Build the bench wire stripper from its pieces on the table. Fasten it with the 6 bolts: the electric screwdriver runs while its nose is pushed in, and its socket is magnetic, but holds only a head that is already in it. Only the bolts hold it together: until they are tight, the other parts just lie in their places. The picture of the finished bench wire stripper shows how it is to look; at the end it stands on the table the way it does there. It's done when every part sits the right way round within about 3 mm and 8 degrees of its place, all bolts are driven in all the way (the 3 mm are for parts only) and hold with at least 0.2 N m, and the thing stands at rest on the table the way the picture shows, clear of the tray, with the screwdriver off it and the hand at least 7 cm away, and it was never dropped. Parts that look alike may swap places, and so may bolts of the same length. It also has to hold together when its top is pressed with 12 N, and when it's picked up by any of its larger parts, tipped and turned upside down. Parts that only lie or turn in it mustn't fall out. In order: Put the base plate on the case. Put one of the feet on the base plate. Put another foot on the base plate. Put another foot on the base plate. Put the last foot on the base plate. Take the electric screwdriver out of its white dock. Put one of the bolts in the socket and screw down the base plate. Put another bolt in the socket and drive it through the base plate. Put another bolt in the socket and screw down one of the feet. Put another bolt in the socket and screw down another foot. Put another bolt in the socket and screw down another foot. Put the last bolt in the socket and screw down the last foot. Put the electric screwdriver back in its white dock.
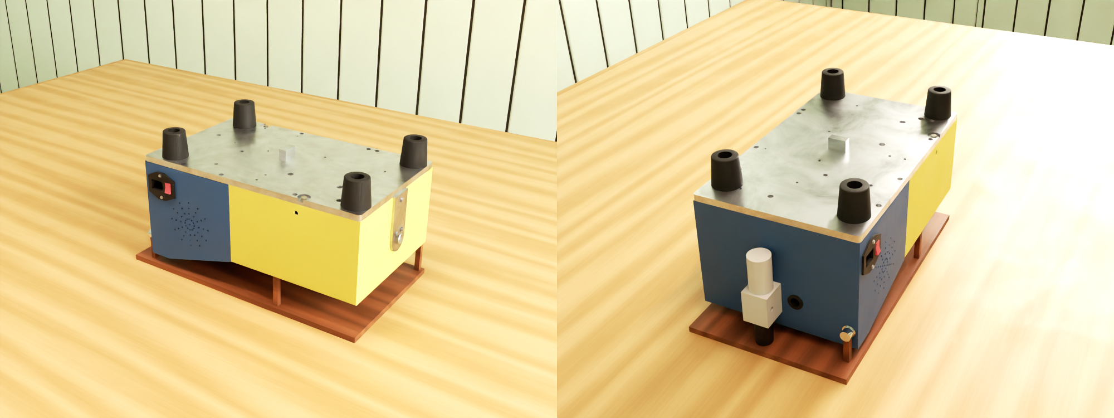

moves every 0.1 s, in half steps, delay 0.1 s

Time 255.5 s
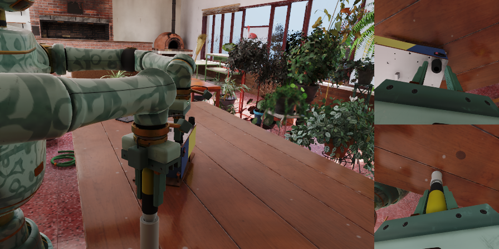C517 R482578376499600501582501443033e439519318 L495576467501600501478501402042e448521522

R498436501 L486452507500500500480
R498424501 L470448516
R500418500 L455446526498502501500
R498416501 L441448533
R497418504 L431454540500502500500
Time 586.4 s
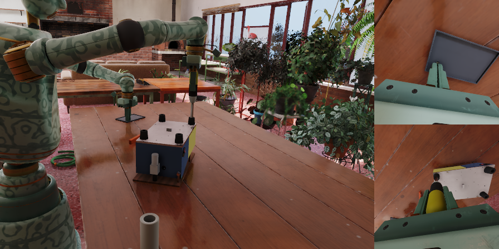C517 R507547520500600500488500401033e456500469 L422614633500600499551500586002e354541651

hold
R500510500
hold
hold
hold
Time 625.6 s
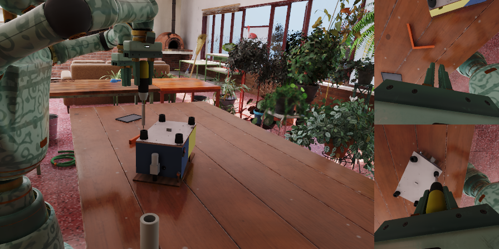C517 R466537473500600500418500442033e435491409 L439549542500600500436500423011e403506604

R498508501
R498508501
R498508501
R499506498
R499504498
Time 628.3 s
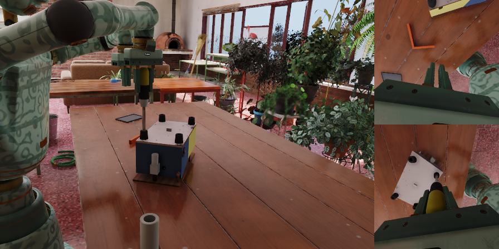C517 R466542474501600500418500442033e436494408 L439549542500600500436500423011e403506604

R499502498
R499502498
R498502501
R498504501
R499504503
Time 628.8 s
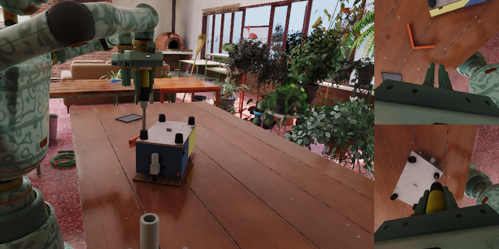C517 R466543474501600500418500442033e437495408 L439549542500600500436500423011e403506604

R500502500
R500500500
R497502499
hold
R498496501
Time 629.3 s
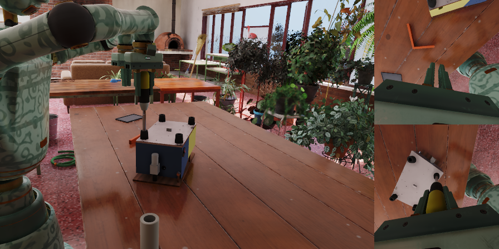C517 R466544474501600500418500442033e437496408 L439549542500600500436500423011e403506604

hold
hold
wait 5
R497498499
hold
R499500498
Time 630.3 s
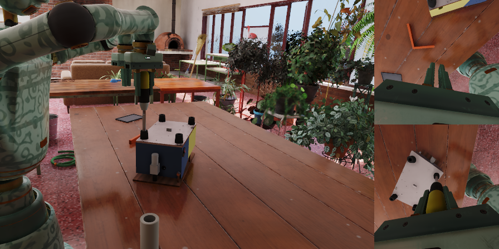C517 R466544474501600500418500442033e437496408 L439549542500600500436500423011e403506604

hold
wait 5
R498500501
R496498502
hold
R495498498
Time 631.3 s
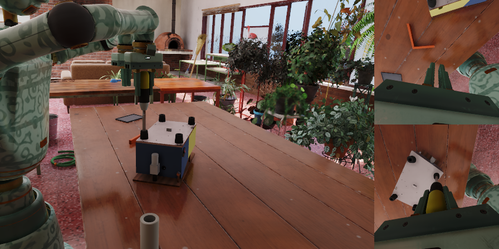C517 R466544474501600500418500442033e437496408 L439549542500600500436500423011e403506604

hold
R496498497
R499496498
R501496497
R502498499
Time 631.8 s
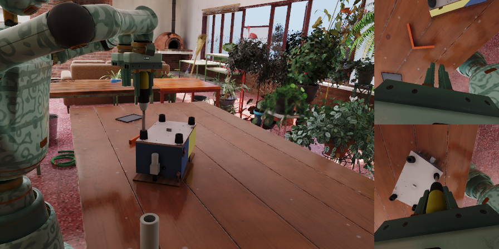C517 R466544473501600500418501442033e437496407 L439549542500600500436500423011e403506604

R501498502
R499498503
hold
R496498502
R496498500
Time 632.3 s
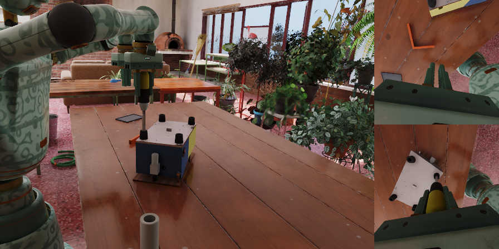C517 R466545474500600500418500442033e437496408 L439549542500600500436500423011e403506604

hold
R496498497
R498498496
R501498497
R502498499
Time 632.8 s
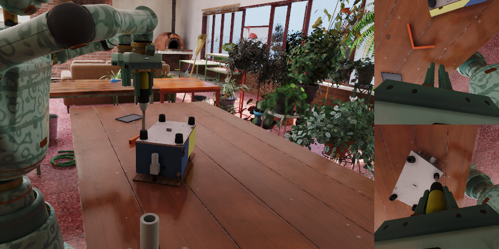C517 R466545473501600500418501442033e437496407 L439549542500600500436500423011e403506604

R501498502
hold
R498498501
R497500499
hold
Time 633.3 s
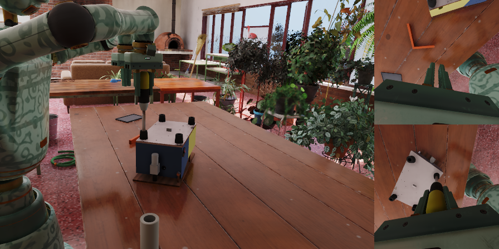C517 R466545474500600500418500442033e437496408 L439549542500600500436500423011e403506604

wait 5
R500502500
R500504500
R499506498
R497508499
hold
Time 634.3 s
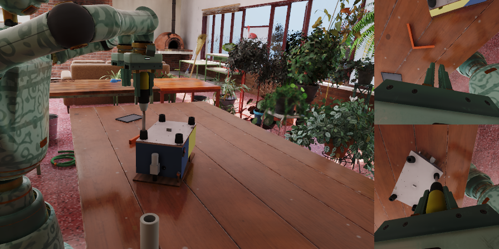C517 R466545474501600500418501442033e437496408 L439549542500600500436500423011e403506604

R500506500
R500506500
R500508500
hold
R499508498
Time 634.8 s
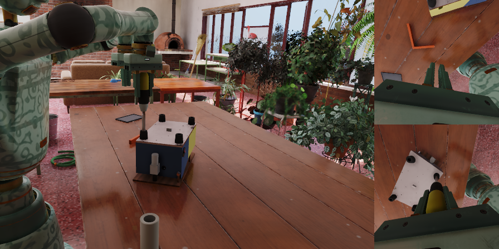C517 R466545474501600500418500442033e437496408 L439549542500600500436500423011e403506604

hold
R499508498
R500508500
hold
R500508500
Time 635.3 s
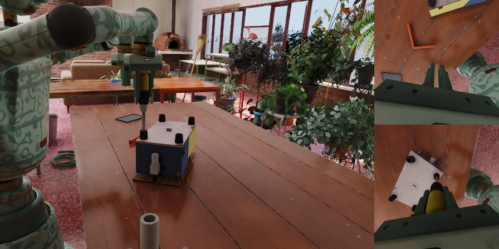C517 R466546474501600500418501442033e437496407 L439549542500600500436500423011e403506604

hold
R499510498
hold
hold
R500508500
